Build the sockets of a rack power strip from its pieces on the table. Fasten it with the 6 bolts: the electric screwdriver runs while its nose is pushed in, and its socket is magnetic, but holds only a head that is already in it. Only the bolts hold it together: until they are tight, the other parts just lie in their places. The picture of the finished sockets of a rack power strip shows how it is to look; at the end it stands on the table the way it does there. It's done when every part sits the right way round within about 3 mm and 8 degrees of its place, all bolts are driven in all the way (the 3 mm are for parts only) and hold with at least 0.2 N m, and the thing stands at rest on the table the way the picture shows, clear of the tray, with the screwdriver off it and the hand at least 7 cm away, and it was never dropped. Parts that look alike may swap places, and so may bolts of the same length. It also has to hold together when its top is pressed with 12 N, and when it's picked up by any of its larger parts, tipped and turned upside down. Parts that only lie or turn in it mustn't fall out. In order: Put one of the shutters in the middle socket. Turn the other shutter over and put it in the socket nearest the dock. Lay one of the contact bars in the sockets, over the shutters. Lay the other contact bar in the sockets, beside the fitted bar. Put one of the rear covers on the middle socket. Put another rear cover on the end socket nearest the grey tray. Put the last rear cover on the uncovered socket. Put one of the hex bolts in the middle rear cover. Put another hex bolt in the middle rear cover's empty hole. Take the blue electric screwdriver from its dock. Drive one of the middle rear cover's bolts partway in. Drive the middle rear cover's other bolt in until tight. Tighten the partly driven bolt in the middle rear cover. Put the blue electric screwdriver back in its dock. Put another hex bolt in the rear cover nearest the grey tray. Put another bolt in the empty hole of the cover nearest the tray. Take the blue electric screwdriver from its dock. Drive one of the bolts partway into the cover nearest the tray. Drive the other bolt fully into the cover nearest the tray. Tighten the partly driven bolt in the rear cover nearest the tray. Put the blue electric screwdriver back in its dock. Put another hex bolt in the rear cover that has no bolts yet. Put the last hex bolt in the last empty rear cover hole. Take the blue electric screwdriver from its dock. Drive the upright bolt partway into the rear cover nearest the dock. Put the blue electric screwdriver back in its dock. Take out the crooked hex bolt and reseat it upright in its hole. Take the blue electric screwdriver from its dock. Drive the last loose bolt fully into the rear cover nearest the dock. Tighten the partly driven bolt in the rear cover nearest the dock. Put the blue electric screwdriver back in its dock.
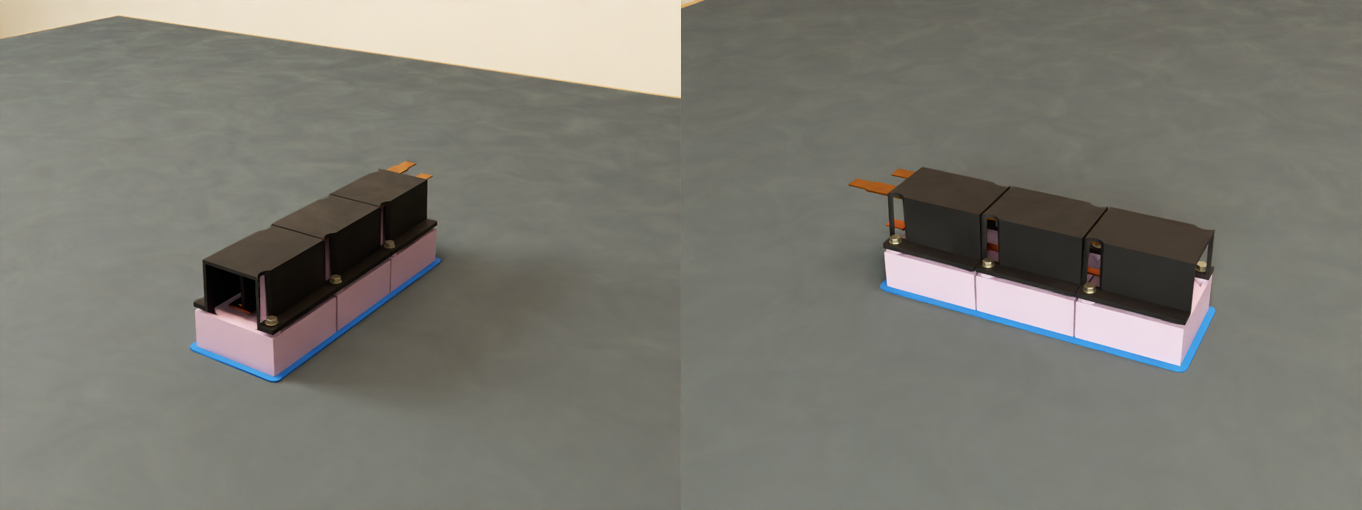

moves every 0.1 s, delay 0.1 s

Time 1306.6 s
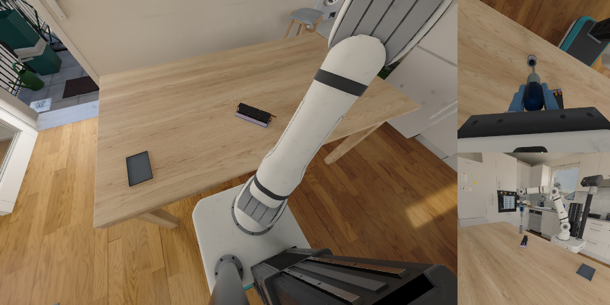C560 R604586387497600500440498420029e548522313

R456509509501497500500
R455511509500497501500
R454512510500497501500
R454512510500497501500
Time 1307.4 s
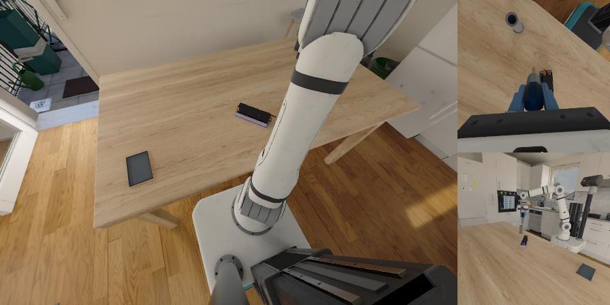C560 R567596395497600500447499415029e534519310

R476515504501499500500
R485517502501499500500
R492516500
R497513499
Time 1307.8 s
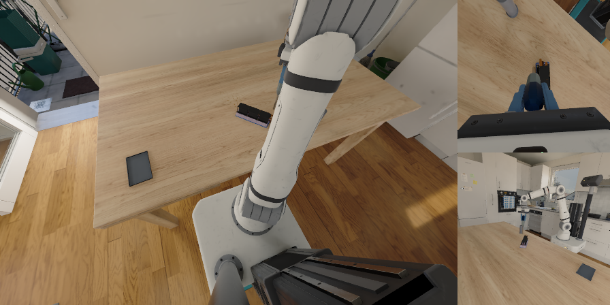C560 R556603397497600501449499414029e531518311

R499510499
R500506499
R500503500
hold
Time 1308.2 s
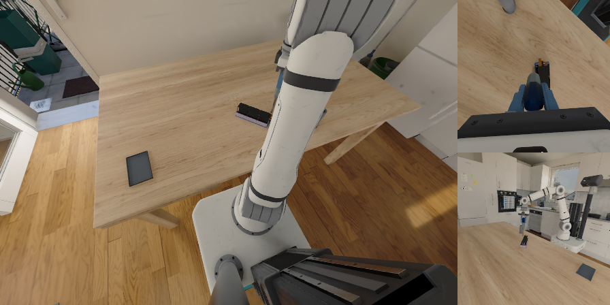C560 R555608396497600501450499414029e531519312

hold
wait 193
R500499499
R498502496
R497505493499499501500
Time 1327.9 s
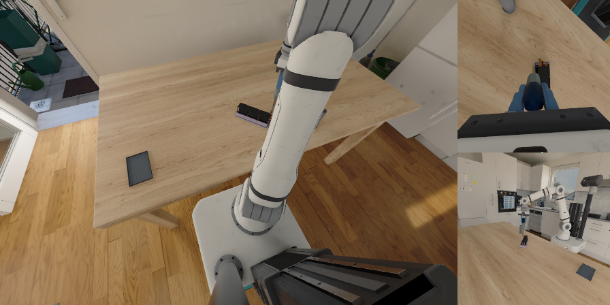C560 R555608396497600501450499414029e531519312

R497504494
hold
R499499499
hold
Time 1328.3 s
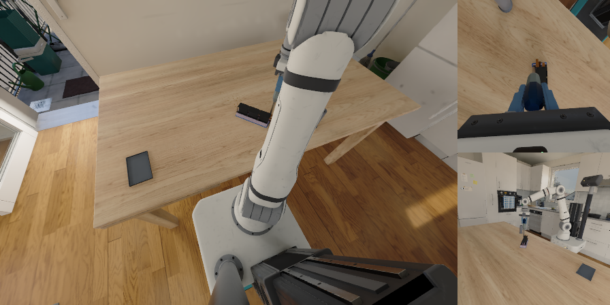C560 R554610394496600500450498413029e531519311

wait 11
R499499499
R498499498501500499500
R498499497502500498500
hold
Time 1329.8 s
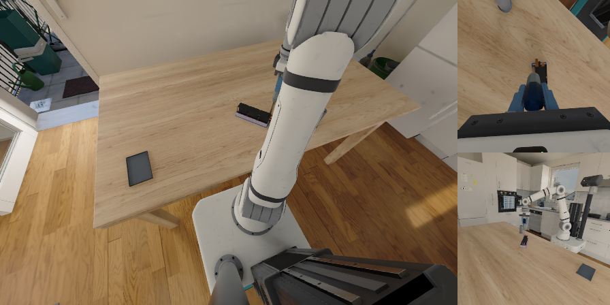C560 R554610394496600501450499413029e531518311

hold
hold
hold
hold
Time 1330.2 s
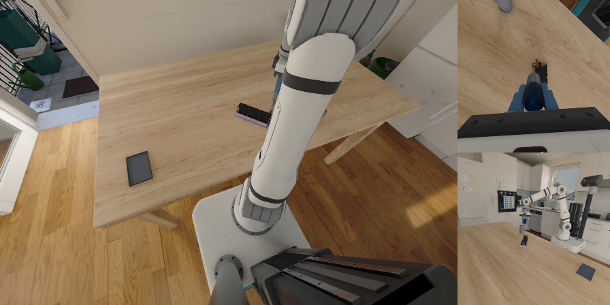C560 R553610393497600502450500413029e530518310

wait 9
R501500500
R501502500500500501500
R501502500
hold
hold
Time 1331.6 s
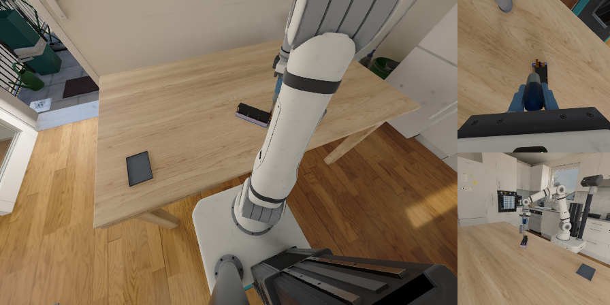C560 R554611394497600502450500413029e531518310

hold
hold
hold
hold
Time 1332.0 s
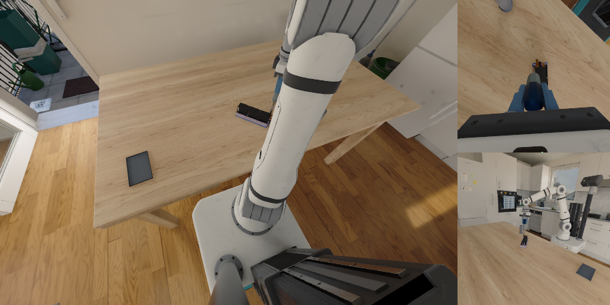C560 R554611394497600502450500413029e531518310

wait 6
R500501500
hold
hold
hold
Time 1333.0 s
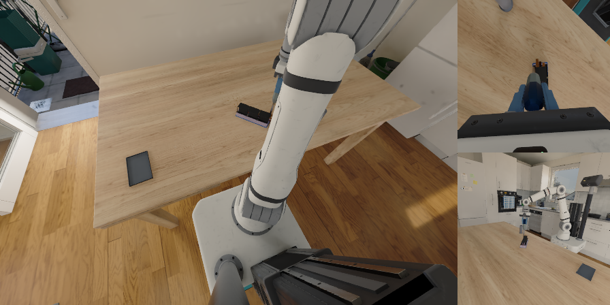C560 R554611394497600503450501413029e531518310

hold
hold
hold
hold
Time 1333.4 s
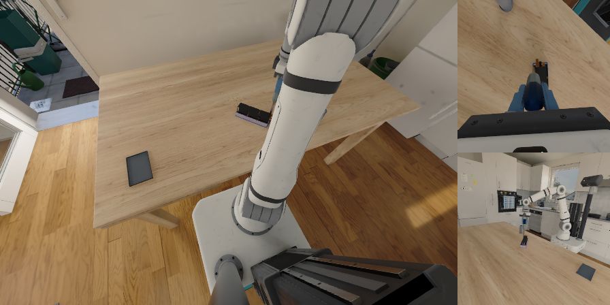C560 R554611394497600503450501413029e531518310

hold
hold
hold
hold
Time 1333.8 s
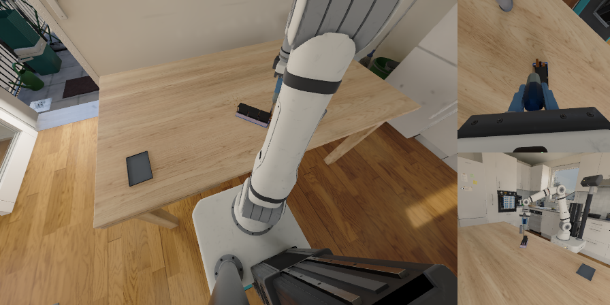C560 R554611394497600503450501413029e531518310

hold
hold
hold
R500498499
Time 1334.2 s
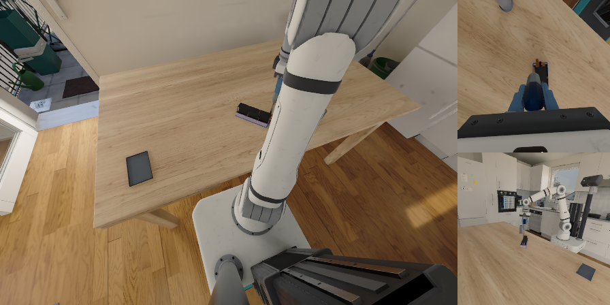C560 R554611394497600503450501413029e531518310

R500496499
R500496499
hold
hold
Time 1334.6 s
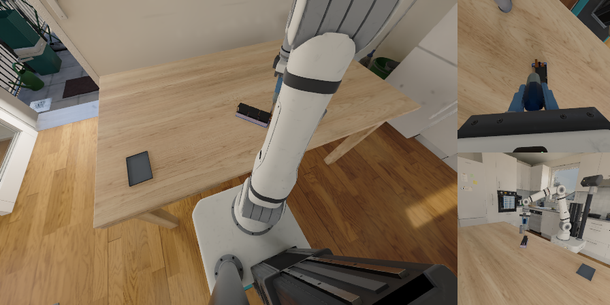C560 R554610393496600502450500413029e531518310

hold
hold
hold
hold
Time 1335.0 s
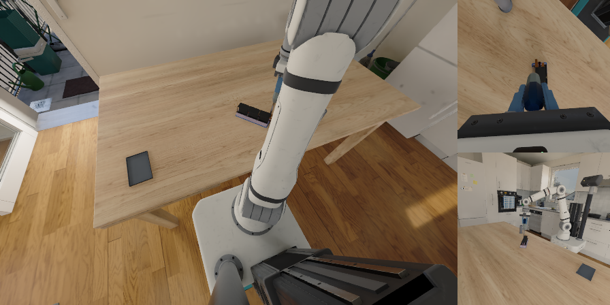C560 R554610393496600502450500413029e531518310

hold
hold
hold
R501498503
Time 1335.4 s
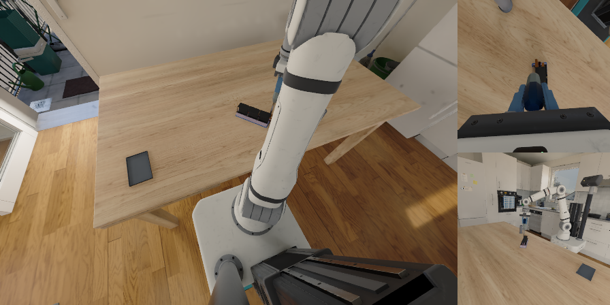C560 R554610394496600502450500413029e531518310

R503497507499500500500
R503497508
hold
hold
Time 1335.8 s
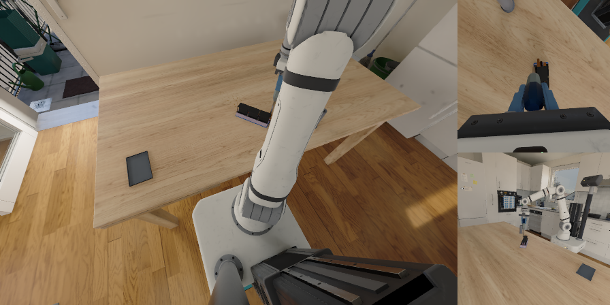C560 R555610396496600501450499413029e531519312

hold
hold
hold
hold
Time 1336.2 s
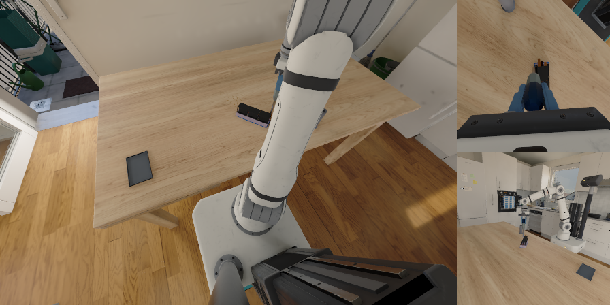C560 R555610396496600501450499413029e531519312

hold
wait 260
R501498500
hold
R502498502499500501500
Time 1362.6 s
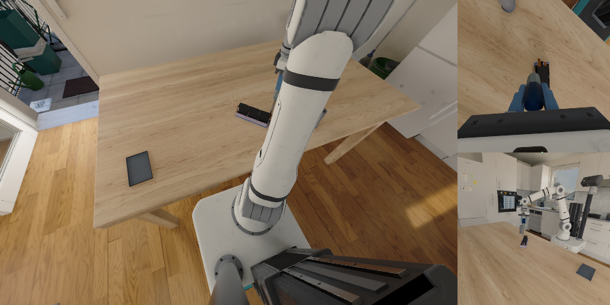C560 R555609396496600501450499413029e531519312

R502498503
R504499504498500502500
R505499504497500503500
R507499505496500504500
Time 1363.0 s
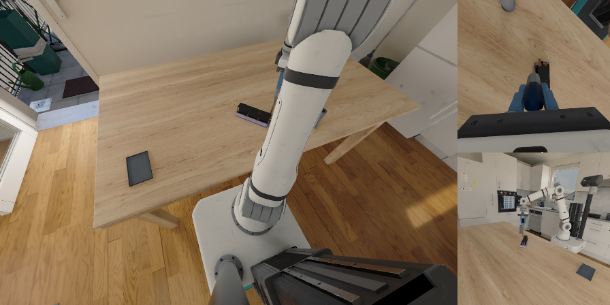C560 R556609397494600499450496413029e532520314

R507500506496500505500
R507500506496500505500
R507501505496500504500
R506500505497500504500
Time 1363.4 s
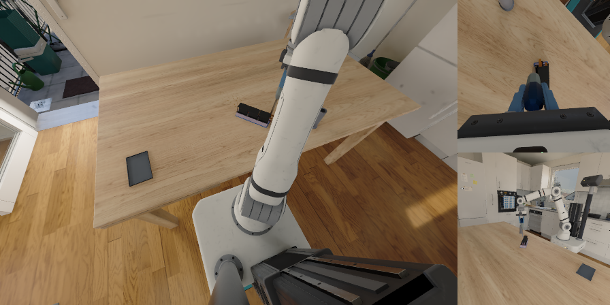C560 R559610400487599493451487414029e536523320

R505500504498500503500
R504500503498500502500
R502499502498500502500
R501498501
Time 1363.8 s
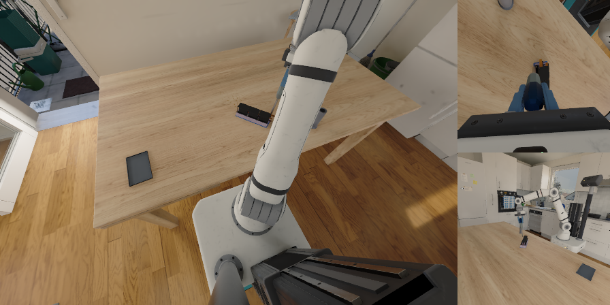C560 R561610402483598489451482414029e538525325

hold
hold
R500499500
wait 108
R500499499
R498500496
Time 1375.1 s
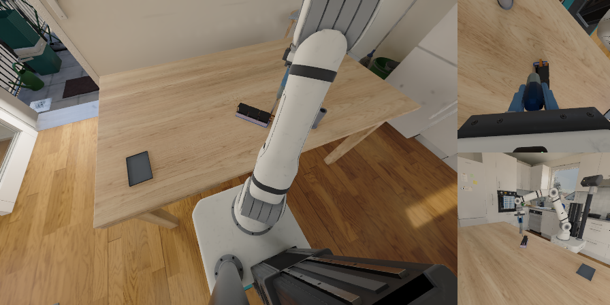C560 R561610402482598489452481415029e539526325

R496501493500499500500
R496501493
hold
hold
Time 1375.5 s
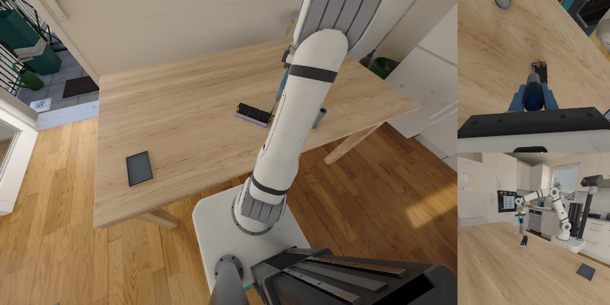C560 R560611400483598489452481414029e538525324

hold
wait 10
R500499499500501500500
hold
hold
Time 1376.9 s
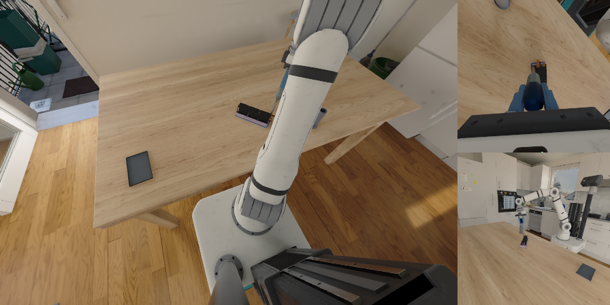C560 R560611399483598489452481414029e538525324

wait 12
R500500500
hold
hold
hold
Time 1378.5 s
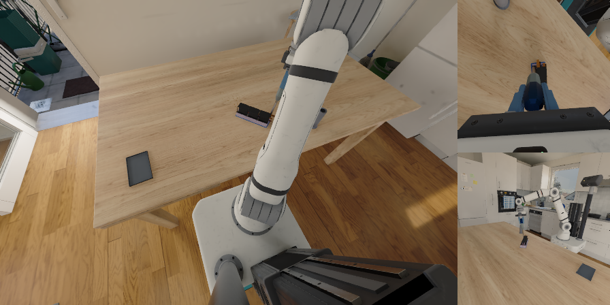C560 R560611399482598489452481415029e538525324

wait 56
R500500499
R500501499500501500500
hold
R500500500
hold
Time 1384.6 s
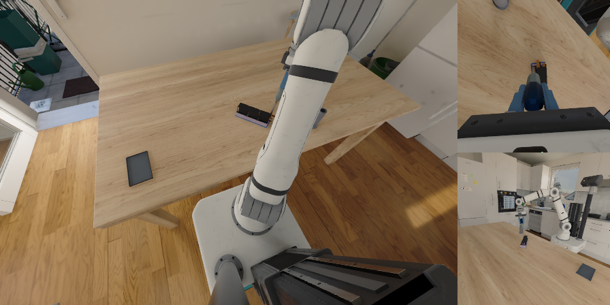C560 R560612399482598489451481415029e538525323

hold
hold
hold
hold
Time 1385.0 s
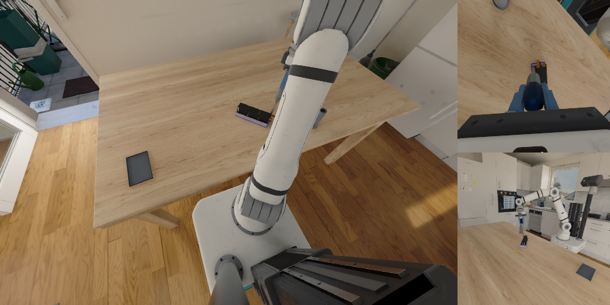C560 R560612399483598489451482415029e538525324

hold
hold
hold
hold
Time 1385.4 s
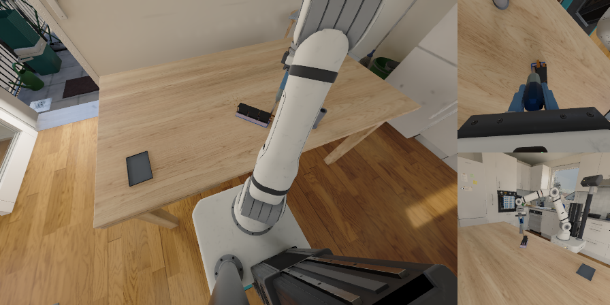C560 R560612399483598489451482415029e538525324

hold
hold
hold
hold
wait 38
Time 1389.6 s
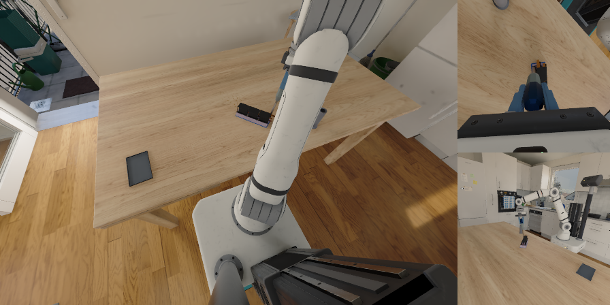C560 R560612399483598489451482415029e538525324

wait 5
R499499499
R496499497501500498500
R491498494503500494500
R489498492504500493500
R493498494503500496500
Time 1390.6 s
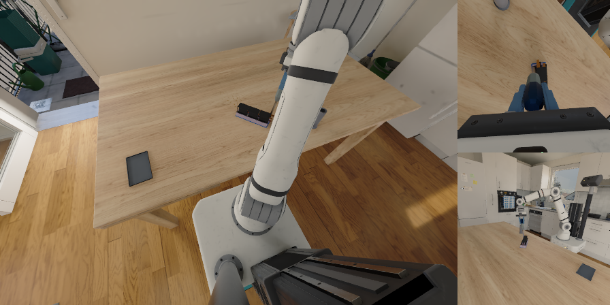C560 R558611398487599491450486415029e536523321

R498499497
hold
hold
hold
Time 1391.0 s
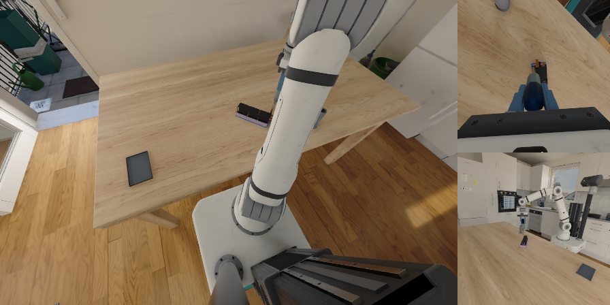C560 R556611397490599494450490414029e534521317

hold
hold
hold
hold
